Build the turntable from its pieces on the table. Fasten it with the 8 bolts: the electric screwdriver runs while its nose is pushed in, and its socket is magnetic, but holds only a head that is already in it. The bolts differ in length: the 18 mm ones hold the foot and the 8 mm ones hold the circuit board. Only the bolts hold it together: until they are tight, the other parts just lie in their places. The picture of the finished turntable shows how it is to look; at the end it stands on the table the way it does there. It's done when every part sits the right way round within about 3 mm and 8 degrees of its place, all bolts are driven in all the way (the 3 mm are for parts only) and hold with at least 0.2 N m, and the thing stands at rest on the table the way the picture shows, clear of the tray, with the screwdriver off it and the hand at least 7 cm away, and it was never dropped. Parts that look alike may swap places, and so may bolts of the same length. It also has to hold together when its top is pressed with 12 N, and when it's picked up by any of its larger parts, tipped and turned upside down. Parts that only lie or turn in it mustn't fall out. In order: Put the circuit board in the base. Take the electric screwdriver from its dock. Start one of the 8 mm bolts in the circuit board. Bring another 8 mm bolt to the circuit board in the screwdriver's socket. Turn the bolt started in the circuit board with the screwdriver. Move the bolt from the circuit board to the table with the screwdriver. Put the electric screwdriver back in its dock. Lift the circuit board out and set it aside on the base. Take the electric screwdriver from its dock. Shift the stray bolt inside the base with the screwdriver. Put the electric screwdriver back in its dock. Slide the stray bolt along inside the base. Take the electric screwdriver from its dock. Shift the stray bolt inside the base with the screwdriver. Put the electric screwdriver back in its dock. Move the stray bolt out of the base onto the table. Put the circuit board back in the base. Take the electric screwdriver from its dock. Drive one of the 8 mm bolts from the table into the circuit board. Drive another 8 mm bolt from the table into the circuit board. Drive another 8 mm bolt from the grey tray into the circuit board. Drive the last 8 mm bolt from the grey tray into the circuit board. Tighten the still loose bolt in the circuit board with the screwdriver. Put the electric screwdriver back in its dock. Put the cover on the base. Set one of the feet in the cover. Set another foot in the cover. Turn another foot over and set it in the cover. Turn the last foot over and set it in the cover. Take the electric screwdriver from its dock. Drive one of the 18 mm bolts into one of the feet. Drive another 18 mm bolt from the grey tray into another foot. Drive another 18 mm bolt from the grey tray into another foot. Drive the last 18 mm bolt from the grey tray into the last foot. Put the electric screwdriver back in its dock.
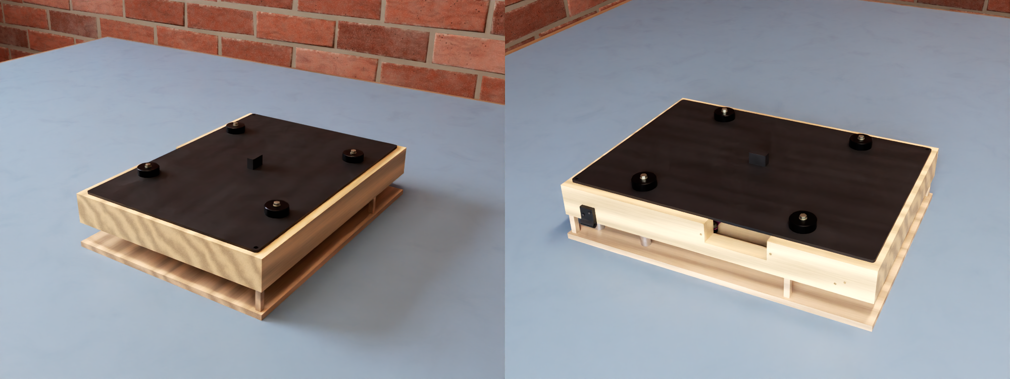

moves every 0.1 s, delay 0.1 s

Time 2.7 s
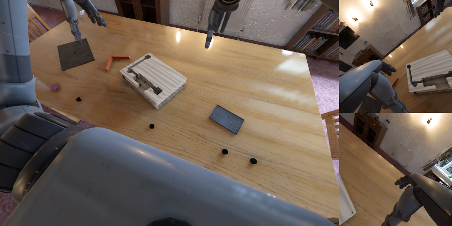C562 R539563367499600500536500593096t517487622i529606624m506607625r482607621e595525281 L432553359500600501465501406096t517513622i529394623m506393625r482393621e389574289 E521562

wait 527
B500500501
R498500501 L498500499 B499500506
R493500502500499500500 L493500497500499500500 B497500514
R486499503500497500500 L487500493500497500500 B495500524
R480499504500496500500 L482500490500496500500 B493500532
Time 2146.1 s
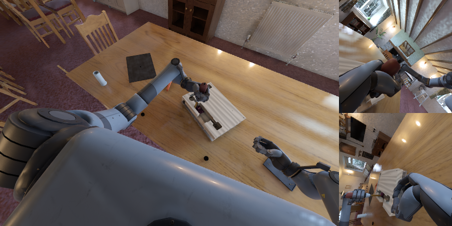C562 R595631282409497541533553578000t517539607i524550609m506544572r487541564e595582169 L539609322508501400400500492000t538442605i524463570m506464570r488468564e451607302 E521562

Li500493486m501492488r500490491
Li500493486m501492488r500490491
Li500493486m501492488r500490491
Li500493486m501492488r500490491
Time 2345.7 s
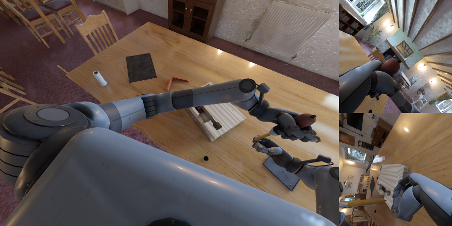C562 R594630281404495528520558579000t518540608i524550608m506544572r487541564e584599176 L593580269508499400400500492000t538441605i524463570m506464570r488468564e474596308 E521562

L475505528i499493487m502492489r501490491
L470505533i499492487m502492489r501490491
L469506535501501500500i499492487m502492489r501490491e475500508
L470507535i499492487m502492489r501490491
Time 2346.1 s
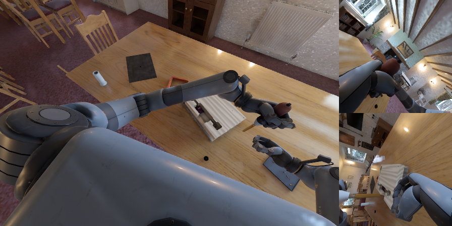C562 R595630281404495528520558579000t518540608i524550608m506544572r487541564e584599176 L581582281509499400400500491000t538441605i524463570m506464570r488468564e464598311 E521562

L470507536i499493487m502492489r501490491
L470508536i499493487m502492489r501490491
L470508536i499493487m502492489r501490491
L471506536i499492487m502492489r501490491
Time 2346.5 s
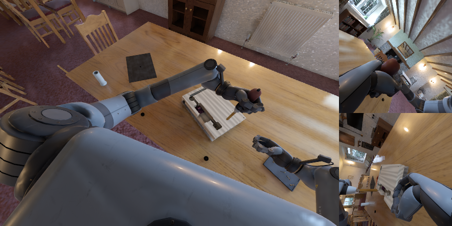C562 R595630281404495528520558579000t518540608i524550608m506544572r487541564e584599176 L568586297509499400400500491000t538441605i524463570m506464569r488468564e455598312 E521562

L471506535i499492487m502492489r501490491e485494506
L471507532i499493487m502492489r501490491
L475509526i499493487m502492489r501490491
L482513518i499493487m502492489r501490491
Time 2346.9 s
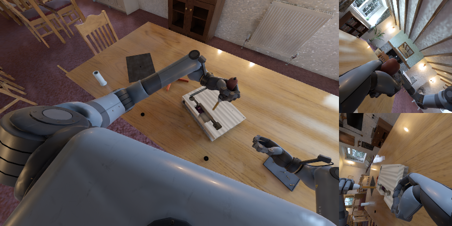C562 R595630281404495528520558579000t518540608i524550608m506544572r487541564e584599176 L555589312509499400400500491000t538441605i524463570m506464569r488468564e449596313 E521562

L490516511i499492487m502492489r501490491
L497517504i499492487m502492489r501490491
L500515500i499493487m502492489r501490491
L501511500i499493487m502492489r501490491
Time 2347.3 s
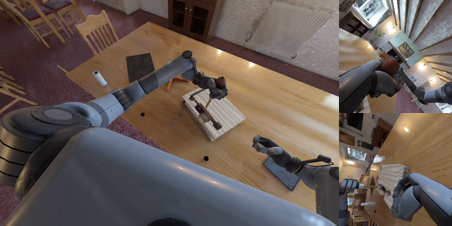C562 R595630281404495528520558579000t518540608i524550608m506544572r487541564e584599176 L552596316508499400400500492000t538441605i524463570m506464569r488468564e449597313 E521562

L501506501i499493487m502492489r501490491
Li499492487m502492489r501490491
Li499492487m502492489r501490491
Li499493487m502492489r501490491
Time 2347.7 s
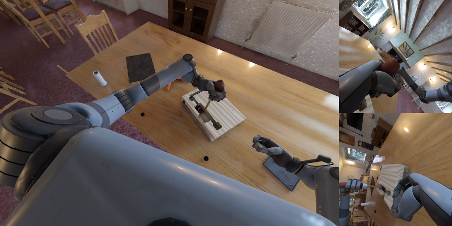C562 R595630281404495528520558579000t518540608i524550608m506544572r487541564e584599176 L552599316508499400400500492000t538441605i524463570m506464569r488468564e450598312 E521562

Li499493487m502492489r501490491
Li499493487m502492489r501490491
Li499492487m502492489r501490491
Li499492487m502492489r501490491
Li499493487m502492489r501490491
Li499493487m502492489r501490491
Li499493487m502492489r501490491
Li499492487m502492489r501490491
Li499492487m502492489r501490491
Li499493487m502492489r501490491
Li499493487m502492489r501490491
Li499493487m502492489r501490491
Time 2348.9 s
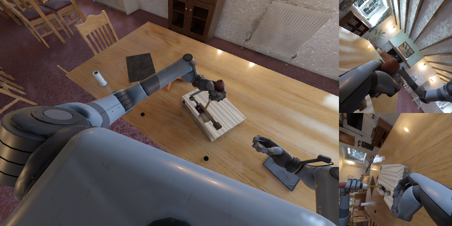C562 R595630281404495528520558579000t518540608i524550608m506544572r487541564e584599176 L552599316508499400400500492000t538441605i524463570m506464569r488468564e450598312 E521562

Li499492487m502492489r501490491
Li499492487m502492489r501490491
Li499492487m502492489r501490491
Li499493487m502492489r501490491
Li499493487m502492489r501490491
Li499492487m502492489r501490491
Li499492487m502492489r501490491
Li499492487m502492489r501490491
Li499493487m502492489r501490491
Li499493487m502492489r501490491
Li499492487m502492489r501490491
Li499492487m502492489r501490491
Li499492487m502492489r501490491
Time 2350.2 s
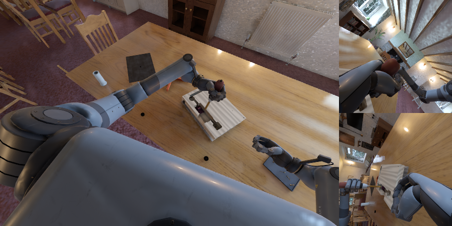C562 R595630281404495528520558579000t518540608i524550608m506544572r487541564e584599176 L552599316508499400400500492000t538441605i524463570m506464569r488468564e450598312 E521562

Li499493487m502492489r501490491
Li499493487m502492489r501490491
Li499492487m502492489r501490491
Li499492487m502492489r501490491
Li499492487m502492489r501490491
Li499493487m502492489r501490491
Li499493487m502492489r501490491
Li499492487m502492489r501490491
Li499492487m502492489r501490491
Li499492487m502492489r501490491
Li499493487m502492489r501490491
Li499493487m502492489r501490491
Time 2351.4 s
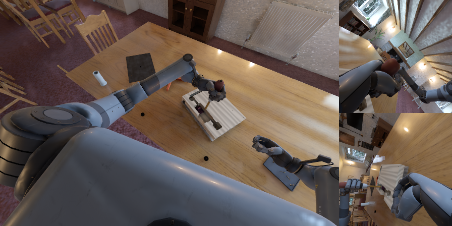C562 R595630281404495528520558579000t518540608i524550608m506544572r487541564e584599176 L552599316508499400400500492000t538441605i524463570m506464569r488468564e450598312 E521562

Li499492487m502492489r501490491
Li499492487m502492489r501490491
Li499492487m502492489r501490491
Li499493487m502492489r501490491
Li499493487m502492489r501490491
Li499492487m502492489r501490491
Li499492487m502492489r501490491
Li499492487m502492489r501490491
Li499492487m502492489r501490491
Li499492487m502492489r501490491
Li499492487m502492489r501490491
Li499493487m502492489r501490491
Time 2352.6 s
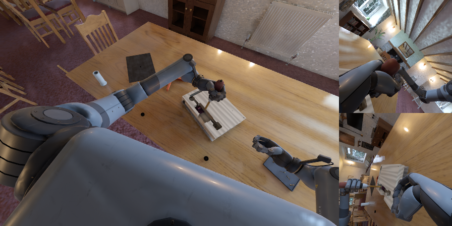C562 R595630281404495528520558579000t518540608i524550608m506544572r487541564e584599176 L552599316508499400400500492000t538441605i524463570m506464569r488468564e450598312 E521562

Li499493487m502492489r501490491
Li499492487m502492489r501490491
Li499492487m502492489r501490491
Li499492487m502492489r501490491
Li499492487m502492489r501490491
Li499492487m502492489r501490490
Li499492487m502492489r501490490
Li499492487m502492489r501490491
Li499492487m502492489r501490491
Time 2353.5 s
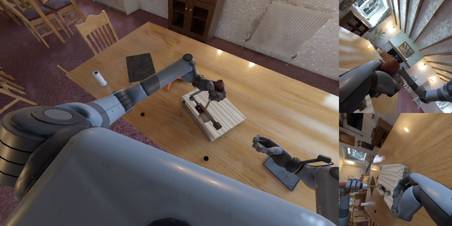C562 R595630281404495528520558579000t518540608i524550608m506544572r487541564e584599176 L552599316508499400400500492000t538441605i524463570m506464569r488468564e450598312 E521562

Li499492487m502492489r501490491
Li499492487m502492489r501490491
Li499492487m502492489r501490491
Li499492487m502492489r501490491
Li499492487m502492489r501490491
Li499492487m502492489r501490491
Li499492487m502492489r501490491
Li499492487m502492489r501490491
Li499492487m502492489r501490491
Li499492487m502492489r501490491
Li499492487m502492489r501490491
Li499492487m502492489r501490491
Li499492487m502492489r501490491
Li499492487m502492489r501490491
Li499492487m502492489r501490491
Li499492487m502492489r501490491
Li499492487m502492489r501490491
Li499492487m502492489r501490491
Li499492487m502492489r501490491
Li499492487m502492489r501490491
Li499492487m502492489r501490491
Li499492487m502492489r501490491
Li499492487m502492489r501490491
Li499492487m502492489r501490491
Li499492487m502492489r501490491
Li499492487m502492489r501490491
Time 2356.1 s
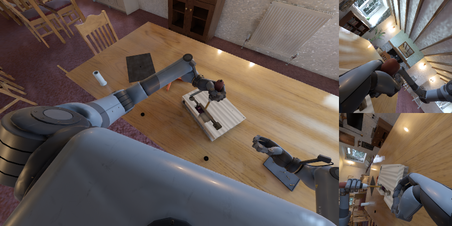C562 R595630281404495528520558579000t518540608i524550608m506544572r487541564e584599176 L552599316508499400400500492000t538441605i524463570m506464569r488468564e450598312 E521562

Li499492487m502492489r501490491
Li499492487m502492489r501490491
Li499492487m502492489r501490491
Li499492487m502492489r501490491
Li499492487m502492489r501490491
Li499492487m502492489r501490491
Li499492487m502492489r501490491
Li499492487m502492489r501490491
Li499492487m502492489r501490491
Li499492487m502492489r501490491
Li499492487m502492489r501490491
Li499492487m502492489r501490491
Li499492487m502492489r501490491
L499500500i499492487m502492489r501490491
L499501500i499492487m502492489r501490491
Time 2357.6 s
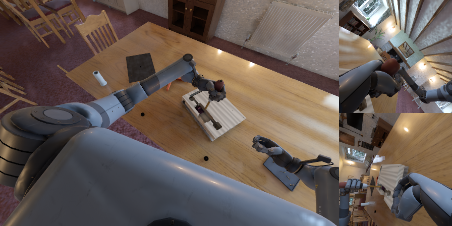C562 R595630281404495528520558579000t518540608i524550608m506544572r487541564e584599176 L552599316508499400400500492000t538441605i524463570m506464569r488468564e450598312 E521562

L499504500i499492487m502492489r501490491
L499508500i499492487m502492489r501490491
L500512500i499492487m502492489r501490491
L500511500i499492487m502492489r501490491
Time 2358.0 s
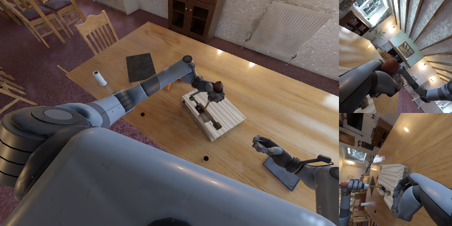C562 R595630281404495528520558579000t518540608i524550608m506544572r487541564e584599176 L552603317508499400400500492000t538441605i524463570m506464569r488468564e451598312 E521562

L500509500i499492487m502492489r501490491
L500506500i499492487m502492489r501490491
L500503500i499492487m502492489r501490491
L501501499i499492487m502492489r501490491
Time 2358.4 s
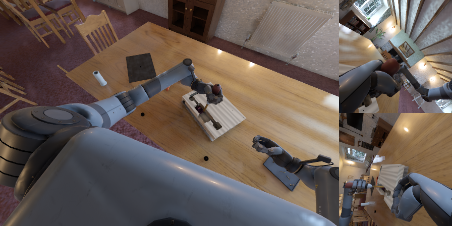C562 R595630281404495528520558579000t518540608i524550608m506544572r487541564e584599176 L552606317508499400400500492000t538441605i524463570m506464569r488468564e451599311 E521562

Li499493487m502492489r501490491
L500499500i499493487m502492489r501490491
Li499492487m502492489r501490491
Li499492487m502492489r501490491
Li499492487m502492489r501490491
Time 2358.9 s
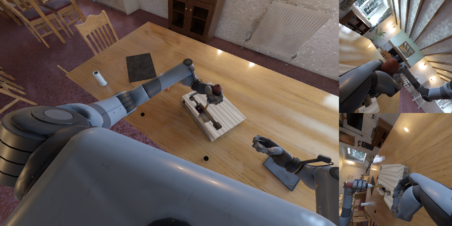C562 R595630281404495528520558579000t518540608i524550608m506544572r487541564e584599176 L552606317508499400400500492000t538441605i524463570m506464570r488468564e452599311 E521562

Li499492487m502492489r501490491
Li499492487m502492489r501490491
Li499492487m502492489r501490491
Li499492487m502492489r501490491
Li499492487m502492489r501490491
Li499492487m502492489r501490491
Li499492487m502492489r501490491
Li499492487m502492489r501490491
Li499492487m502492489r501490491
Li499492487m502492489r501490491
Li499492487m502492489r501490491
Li499492487m502492489r501490491
Li499492487m502492489r501490491
Li499492487m502492489r501490491
Li499492487m502492489r501490491
Li499492487m502492489r501490491
Li499492487m502492489r501490491
Li499492487m502492489r501490491
Li499492487m502492489r501490491
Li499492487m502492489r501490491
Li499492487m502492489r501490491
Li499492487m502492489r501490491
Li499492487m502492489r501490491
Li499492487m502492489r501490491
Li499492487m502492489r501490491
Li499492487m502492490r501490491
Li499492487m502492490r501490491
Li499493487m502492489r501490491
Li499493487m502492489r501490491
Li499492487m502492489r501490491
Li499492487m502492489r501490491
Li499492487m502492489r501490491
Li499493487m502492489r501490491
Li499493487m502492489r501490491
Li499492487m502492489r501490491
Li499492487m502492489r501490491
Li499492487m502492489r501490490
Li499493487m502492489r501490490
Li499493487m502492489r501490490
Li499492487m502492489r501490491
Li499492487m502492489r501490491
Li499492487m502492489r501490491
Li499493487m502492489r501490491
Li499493487m502492489r501490491
Li499492487m502492489r501490491
Li499492487m502492489r501490491
Li499492487m502492489r501490491
Li499493487m502492489r501490491
Li499493487m502492489r501490490
Li499492487m502492489r501490490
Li499492487m502492489r501490491
Li499492487m502492488r501490491
Li499492487m502492488r501490491
Li499493487m502492488r501490491
Li499492487m502492489r501490491
Li499492487m502492489r501490491
Li499492487m502492489r501490491
Li499492487m502492489r501490491
Li499492487m502492489r501490491
Li499492487m502492489r501490491
Li499492487m502492489r501490491
Li499492487m502492489r501490491
Li499492487m502492489r501490491
Li499492487m502492489r501490491
Li499492487m502492489r501490491
Li499492487m502492489r501490491
Li499492487m502492489r501490491
Li499492487m502492489r501490491
Li499492487m502492489r501490491
Li499492487m502492489r501490491
L499500499i499492487m502492489r501490491
Li499492487m502492489r501490491
Li499492487m502492489r501490491
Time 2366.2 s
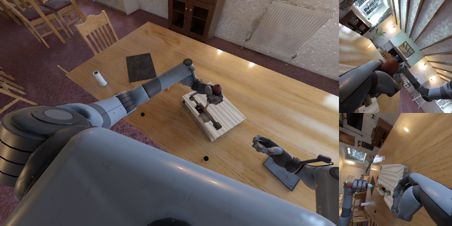C562 R595630281404495528520558579000t518540608i524550608m506544572r487541564e584599176 L552606317508499400400500492000t538441605i524463570m506464569r488468564e451599311 E521562

L500500500i499492487m502492489r501490491
Li499492487m502492489r501490491
L500500499i499492487m502492489r501490491
L499500499i499492487m502492489r501490491
L499501500i499492487m502492489r501490491
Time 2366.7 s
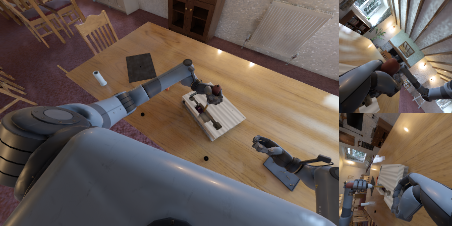C562 R595630281404495528520558579000t518540608i524550608m506544572r487541564e584599176 L552606316508499400400500492000t538441605i524463570m506464569r488468564e452599311 E521562

Li499492487m502492489r501490491
Li499492487m502492489r501490490
Li499492487m502492489r501490490
Li499492487m502492489r501490491
Li499492487m502492489r501490491
Li499492487m502492489r501490491
Li499492487m502492489r501490491
Li499492487m502492489r501490491
Li499492487m502492489r501490491
Li499492487m502492489r501490491
Li499492487m502492489r501490491
Li499492487m502492489r501490491
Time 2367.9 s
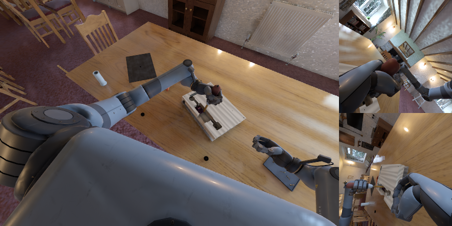C562 R595630281404495528520558579000t518540608i524550608m506544572r487541564e584599176 L552607317508499400400500492000t538441605i524463570m506464569r488468564e452599311 E521562

Li499492487m502492489r501490491
Li499492487m502492489r501490491
Li499492487m502492489r501490491
Li499492487m502492489r501490490
Li499492487m502492489r501490490
Li499492487m502492489r501490491
Li499492487m502492489r501490491
Li499492487m502492489r501490491
Li499492487m502492489r501490491
Li499492487m502492489r501490491
Li499492487m502492489r501490491
Li499492487m502492489r501490491
Li499492487m502492489r501490491
Li499492487m502492489r501490491
Li499492487m502492489r501490491
Li499492487m502492489r501490491
Li499492487m502492489r501490490
Li499492487m502492489r501490490
Li499492487m502492489r501490491
Li499492487m502492489r501490491
Li499492487m502492489r501490491
Li499492487m502492489r501490491
Li499492487m502492489r501490491
Li499492487m502492489r501490491
Li499492487m502492489r501490491
Li499492487m502492489r501490491
Li499492487m502492489r501490491
Li499492487m502492489r501490491
Li499492487m502492489r501490491
Li499492487m502492489r501490491
Li499492487m502492489r501490490
Li499492487m502492489r501490490
Li499492487m502492489r501490491
Li499492487m502492489r501490491
Li499492487m502492489r501490491
Li499492487m502492489r501490491
Li499492487m502492489r501490491
Li499492487m502492489r501490491
Li499492487m502492489r501490491
Li499492487m502492489r501490491
Li499492487m502492489r501490491
Li499492487m502492489r501490491
Li499492487m502492489r501490491
Li499492487m502492489r501490490
Li499492487m502492489r501490490
Li499492487m502492489r501490491
Li499492487m502492489r501490491
Li499492487m502492489r501490491
Li499492487m502492489r501490491
Li499492487m502492489r501490491
Li499492487m502492489r501490491
Li499492487m502492489r501490491
Li499492487m502492489r501490491
Li499492487m502492489r501490491
Li499492487m502492489r501490491
Li499492487m502492489r501490491
Li499492487m502492489r501490491
Li499492487m502492489r501490490
Li499492487m502492489r501490490
Li499492487m502492489r501490491
Li499492487m502492489r501490491
Li499492487m502492489r501490491
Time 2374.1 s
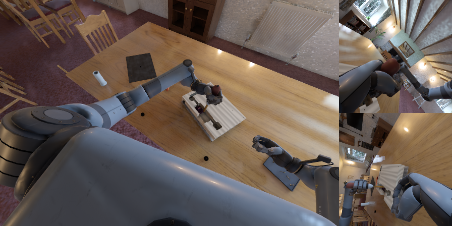C562 R595630281404495528520558579000t518540608i524550608m506544572r487541564e584599176 L552607317508499400400500492000t538441605i524463570m506464569r488468564e452599311 E521562

Li499492487m502492489r501490491
Li499492487m502492489r501490491
Li499492487m502492489r501490491
Li499492487m502492489r501490491
L500500499i499492487m502492489r501490491
L500501499i499492487m502492489r501490491
L500503498500499500500i499492487m502492489r501490491
L499504498i499492487m502492489r501490491
L499504498i499492487m502492489r501490491
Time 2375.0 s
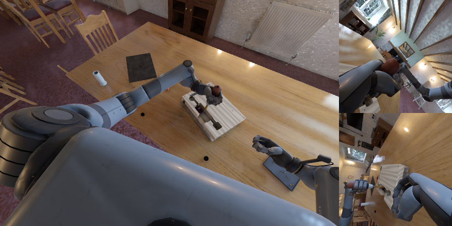C562 R595630281404495528520558579000t518540608i524550608m506544572r487541564e584599176 L552608316509500400400501491000t538441605i524463570m506464569r488468564e452599310 E521562

Li499492487m502492489r501490491
L500503499i499492487m502492489r501490491
L500503499i499492487m502492489r501490491
Li499492487m502492489r501490491
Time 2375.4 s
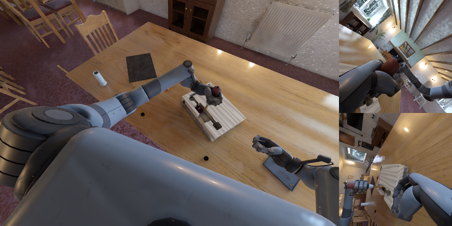C562 R595630281404495528520558579000t518540608i524550608m506544572r487541564e584599176 L552608316509501400400501491000t538441605i524463570m506464569r488468564e451600310 E521562

Li499492487m502492489r501490491
Li499492487m502492489r501490491
L499503500i499492487m502492489r501490491
Li499492487m502492489r501490491
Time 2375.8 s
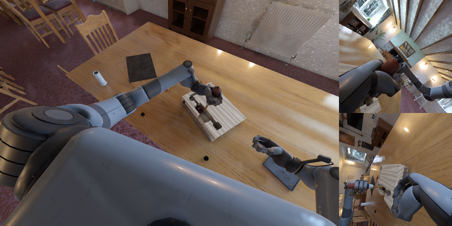C562 R595630281404495528520558579000t518540608i524550608m506544572r487541564e584599176 L552608316509501400400501491000t538441605i524463570m506464569r488468564e451600310 E521562

L499503499i499492487m502492489r501490491
Li499492487m502492489r501490491
L500503499i499492487m502492489r501490491
Li499492487m502492489r501490491
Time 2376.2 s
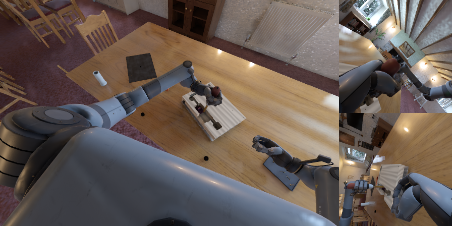C562 R595630281404495528520558579000t518540608i524550608m506544572r487541564e584599176 L552608316509501400400501491000t538441605i524463570m506464569r488468564e451600310 E521562

L500503500i499492487m502492489r501490491
Li499492487m502492489r501490491
Li499492487m502492489r501490491
L499503499i499492487m502492489r501490491
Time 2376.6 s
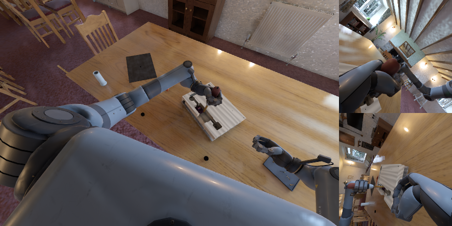C562 R595630281404495528520558579000t518540608i524550608m506544572r487541564e584599176 L552608316509501400400501491000t538441605i524463570m506464569r488468564e452600310 E521562

Li499492487m502492489r501490491
Li499492487m502492489r501490491
L500503500i499492487m502492489r501490491
Li499492487m502492489r501490491
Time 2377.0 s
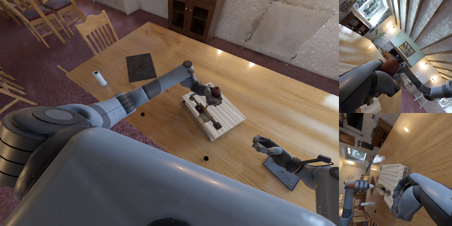C562 R595630281404495528520558579000t518540608i524550608m506544572r487541564e584599176 L552609316509501400400501491000t538441605i524463570m506464569r488468564e452600310 E521562

Li499493487m502492489r501490491
L499503499i499493487m502492489r501490491
Li499492487m502492489r501490491
Li499492487m502492489r501490491
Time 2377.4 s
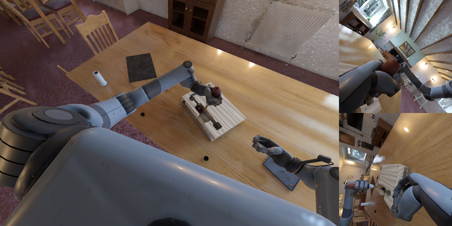C562 R595630281404495528520558579000t518540608i524550608m506544572r487541564e584599176 L552609316509501400400501491000t538441605i524463570m506464569r488468564e451600310 E521562

L500503500i499492487m502492489r501490491
Li499492487m502492490r501490491
L500503499i499493487m502492490r501490491
L499504499i499493487m502492489r501490491
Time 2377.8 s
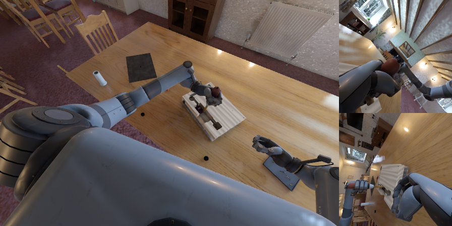C562 R595630281404495528520558579000t518540608i524550608m506544572r487541564e584599176 L552609316509501400400501491000t538441605i524463570m506464570r488468564e452600310 E521562

Li499493487m502492489r501490491
Li499492487m502492489r501490491
Li499493487m502492489r501491490
Li499493487m502492489r501490490
